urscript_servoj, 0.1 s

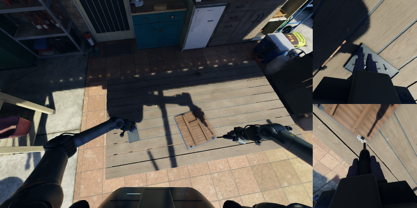R joints 8 85 -52 99 -48 -11 29, 272 -533 209, 0 0 -100, 93 -36 0, 29. L joints 33 37 -84 76 -36 -30 62, 365 207 38, 9 -10 -99, -72 -69 0, 10. Torso joints 734. Base. Head 0 69. Camera 216 0 1001, 36 0 -93, 0 -100 0
servoj([0.1478, 1.4893, -0.9021, 1.7347, -0.8345, -0.1928, 0.4979]) # right
rq_move(176) # right
servoj([0.5755, 0.6432, -1.4746, 1.3304, -0.6341, -0.5154, 1.0868]) # left
rq_move(228) # left
set_torso([0.734])
set_base([0.000, 0.000, 0.0000])
set_head([0.0015, 1.1999])

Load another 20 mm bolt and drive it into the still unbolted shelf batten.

servoj([0.1483, 1.4915, -0.9014, 1.7362, -0.8353, -0.1917, 0.4988]) # right
rq_move(255) # right
servoj([0.5673, 0.6170, -1.4802, 1.2820, -0.6115, -0.4997, 1.0655]) # left
